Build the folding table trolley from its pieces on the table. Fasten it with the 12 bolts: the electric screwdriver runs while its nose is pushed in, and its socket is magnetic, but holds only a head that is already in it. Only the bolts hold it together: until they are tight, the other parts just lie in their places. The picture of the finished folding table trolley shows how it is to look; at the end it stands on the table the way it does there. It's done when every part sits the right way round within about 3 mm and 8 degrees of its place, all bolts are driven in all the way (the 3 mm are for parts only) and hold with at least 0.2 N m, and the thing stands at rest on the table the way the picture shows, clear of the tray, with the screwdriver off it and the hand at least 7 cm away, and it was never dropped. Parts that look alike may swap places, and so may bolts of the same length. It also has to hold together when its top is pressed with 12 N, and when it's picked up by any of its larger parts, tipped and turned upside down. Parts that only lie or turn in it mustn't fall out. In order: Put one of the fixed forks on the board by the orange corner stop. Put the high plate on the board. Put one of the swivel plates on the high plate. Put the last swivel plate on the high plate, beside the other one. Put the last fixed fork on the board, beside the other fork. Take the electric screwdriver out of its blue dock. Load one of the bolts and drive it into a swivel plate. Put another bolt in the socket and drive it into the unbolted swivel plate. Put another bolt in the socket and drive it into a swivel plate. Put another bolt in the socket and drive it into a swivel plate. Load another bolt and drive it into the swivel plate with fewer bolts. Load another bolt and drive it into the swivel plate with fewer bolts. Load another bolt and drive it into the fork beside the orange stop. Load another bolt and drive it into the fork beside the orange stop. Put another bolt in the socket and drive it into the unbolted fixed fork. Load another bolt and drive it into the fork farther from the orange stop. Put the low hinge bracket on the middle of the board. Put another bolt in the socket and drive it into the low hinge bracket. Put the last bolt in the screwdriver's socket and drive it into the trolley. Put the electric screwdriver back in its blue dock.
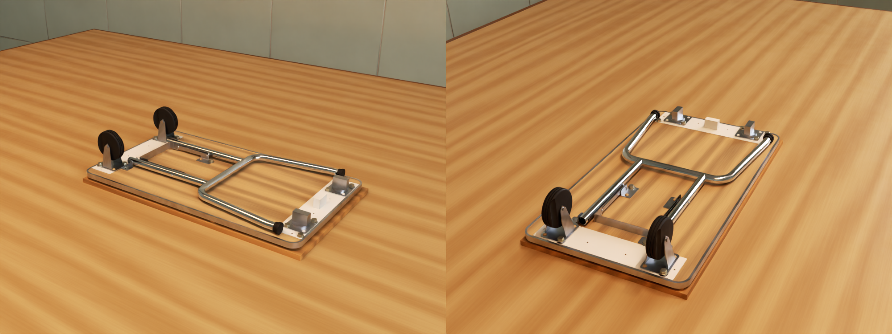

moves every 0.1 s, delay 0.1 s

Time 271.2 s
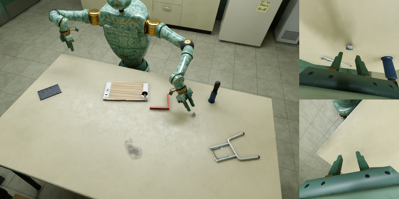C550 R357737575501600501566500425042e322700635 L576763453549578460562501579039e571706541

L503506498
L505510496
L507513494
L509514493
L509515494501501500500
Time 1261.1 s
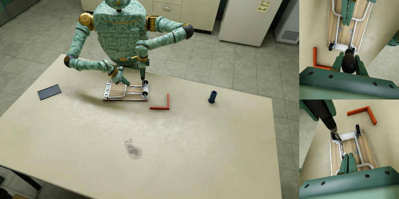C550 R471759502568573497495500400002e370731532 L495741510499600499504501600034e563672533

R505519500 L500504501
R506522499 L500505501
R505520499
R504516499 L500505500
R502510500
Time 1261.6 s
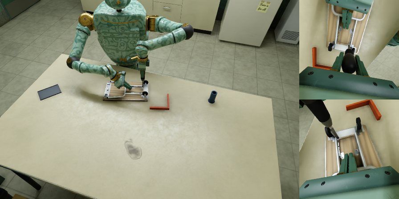C550 R474769502568573497496500400002e372735534 L495742510499600499504501600034e563673533

R501506501 L501505500
R500504500
hold
R500502500 L501506500
hold
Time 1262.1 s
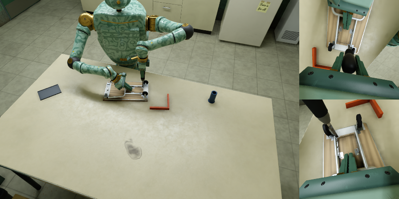C550 R474771502568573497496500400002e373737535 L495742510499600500504501600034e563673533

L501507500
hold
hold
hold
hold
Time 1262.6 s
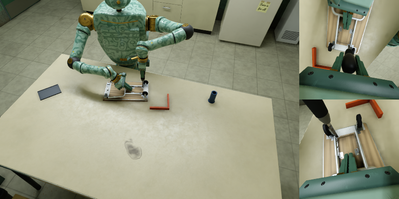C550 R474771502568573497495500400002e373737535 L495742510498600500504501600034e564674533

hold
hold
L500506501
hold
hold
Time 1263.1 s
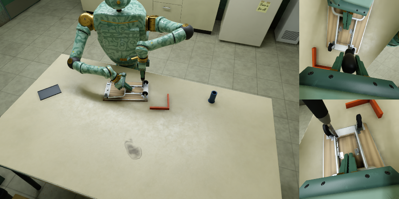C550 R474771502568573497495500400002e373737535 L495742510499600499504501600034e564674533

hold
hold
L500505500
hold
hold
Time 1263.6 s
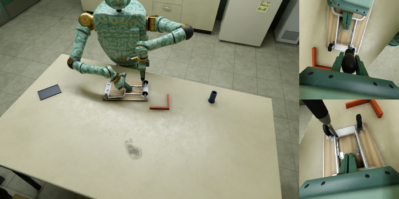C550 R474771502568573497495500400002e373737535 L495742510499600499504501600034e563673533

hold
hold
hold
L500504500
hold
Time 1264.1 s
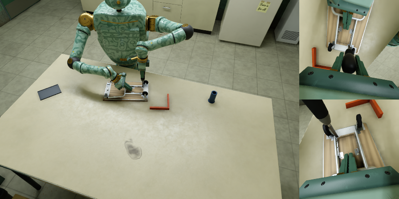C550 R474771502568573497495500400002e373737535 L495743510499600499504501600034e563674532

hold
hold
hold
L500504500
hold
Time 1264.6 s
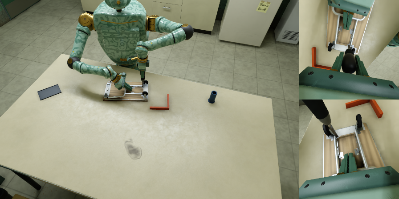C550 R474771502568573497495500400002e373737535 L495743510499600500503501600034e563674532

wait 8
L500503500
L501502500
L501500500
L501498501e500496501
Re501501499 L501496501
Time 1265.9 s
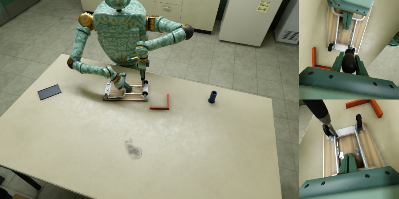C550 R474771502568573497495500400002e373737535 L495742510499600500504500600034e563673533

L501493501
R500502500500500501500 L501488501
L500486500
L500486498
L500489499
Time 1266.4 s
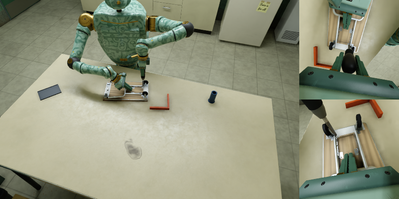C550 R474771502568573497496500400002e373737534 L495738510499600500504501600034e563669534

L500493500
hold
hold
L500499500
hold
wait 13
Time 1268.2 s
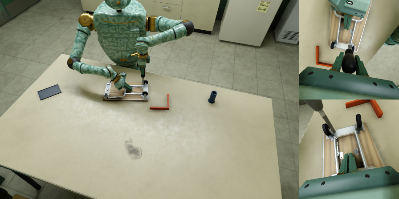C550 R474771502568573497496500400002e373737534 L495735510499600500504500600034e563668535

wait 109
R500500501 L499495501
R500497501 L499490501
R500490501 L500481501
R501480502 L500472501
R500472501 L500466501
R500466499 L500465501
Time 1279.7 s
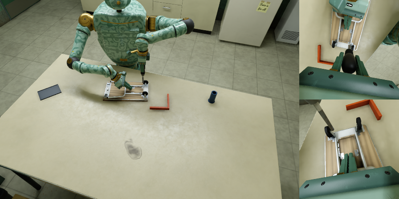C550 R474767502568574497496501400002e373735533 L495727510498600500504500600034e563664536

R500466499 L499471501
R501468500 L499480501
R501475500 L500489501
R501483501 L500496501
R500491501
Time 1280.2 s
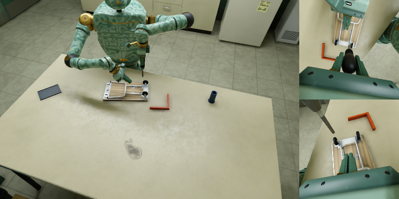C550 R475751501568574497495500400002e373727528 L495715510499600500504500600034e562658539

R500496501
hold
hold
hold
B500501500
B499506498
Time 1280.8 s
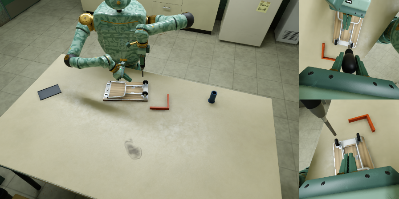C550 R475749502568574497496500400002e373726528 L495715510499600500504500600034e562658539

B498513494
B497520491
B495528488
B494535484
B494541482
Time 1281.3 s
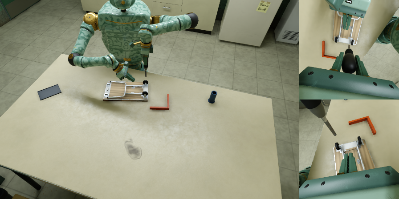C550 R481749502568574495493501400002e379726531 L502715510499600500507500600034e569658538

B493547480
R501500500 B493550478
B492553477
B492556476
B492556476
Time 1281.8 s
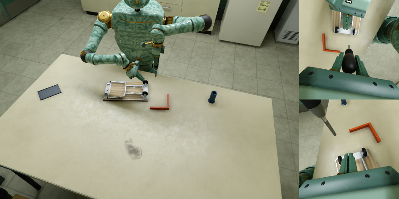C550 R498749503567574490485501401002e398726540 L520715509499600500515500599034e588658532

B492556475
B492554476
B492552477
B493548480
B493544481
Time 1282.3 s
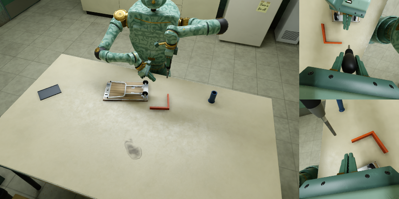C550 R517749503566574484476500403002e421726548 L539715507499600500523500597034e609658523

B494538483
B495531487
B496525490
B497517492
B499509496
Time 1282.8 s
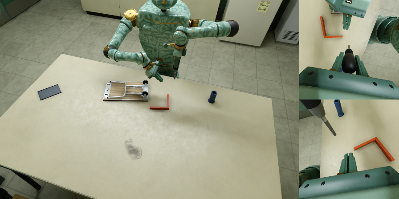C550 R529749502565574481471500404002e436726552 L551715505498600500529500596034e623658517

hold
hold
hold
hold
hold
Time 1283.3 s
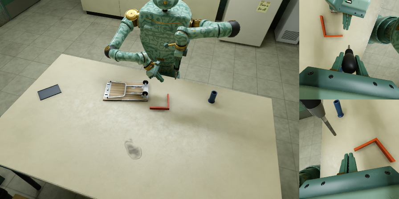C550 R530749501565574480470500405002e438726552 L552715504499600500529500596034e624658516

hold
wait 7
L504499500500499500500
L509499498500497500500
L517498495500494500500
L525498492500492500500
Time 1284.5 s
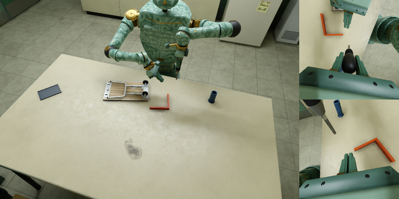C550 R530749501565574480470501404002e438726552 L554715503499600500526500597034e626658516

L532498490500489500500
L538498487500486500500
L541499485500485499500
L542501485500485499500
L543501485500485499500
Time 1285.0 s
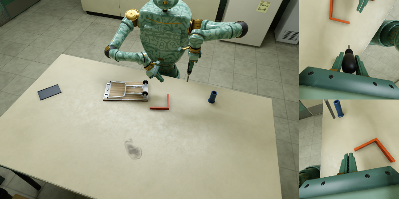C550 R530749501565574480470501404002e438726552 L573715497499600500503500600034e640663523

L543501485500485500500
L544501484500485500500
L544500483500485499500
L544500483500485499500
L543500485499485499500
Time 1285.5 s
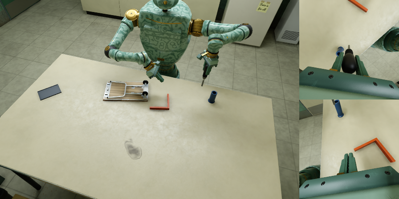C550 R530749501565574480470501405002e438726552 L597716488498600500475500597034e652672532

L540500488499486499500
L534499490500488500500
L525499492500491500500
L516499495500494499500
L508499498
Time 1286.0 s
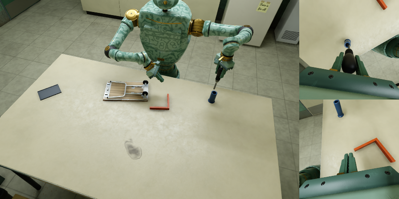C550 R530749501565574480470501405002e438726552 L614717482499600499455500589034e658678538

hold
hold
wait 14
L500499500
L500501500
L500503500
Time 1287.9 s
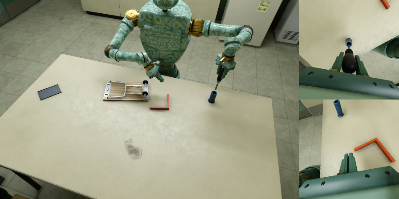C550 R530749501565574480470501404002e438726552 L616717481499600500454500589034e658678539

L500508500
L500513500
L500518501
L500522501
L500525500
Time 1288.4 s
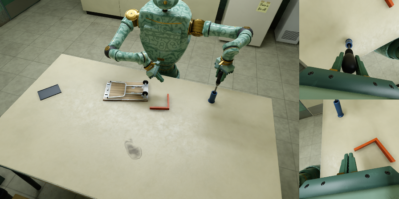C550 R530749501565574480470501405002e438726552 L616724481499600500454500589034e659681539

L500525500
L499523501
L498519501
L499513501
L500507501
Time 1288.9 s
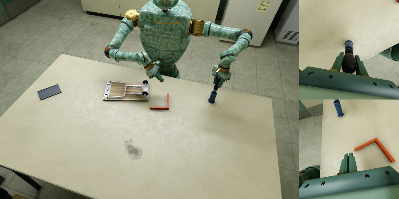C550 R530749501565574480470500405002e438726552 L615737481499600500454500589034e660685539

L500502501
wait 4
L500499501
L500500500
L500502500
L500503501
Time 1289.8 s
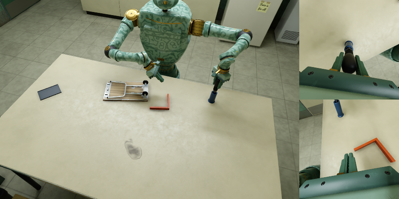C550 R530749501565574480470501404002e438726552 L615739481499600500454500589034e660685539

L500503501
L500503501
L501504501
L501505501500499500500
L501505501
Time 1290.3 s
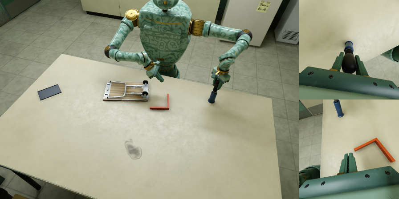C550 R530749501565574480470501404002e438726552 L615742481499600500454500589034e660686539

L500504501
L500503501
L500501501
L500500501
hold
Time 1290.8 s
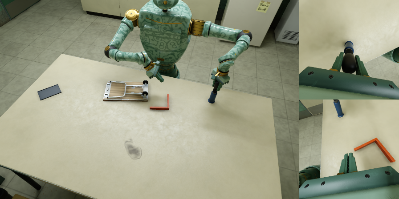C550 R530749501565574480470500405002e438726552 L615744481499600499453500588034e660687539

hold
hold
hold
L500501501500500500518
hold
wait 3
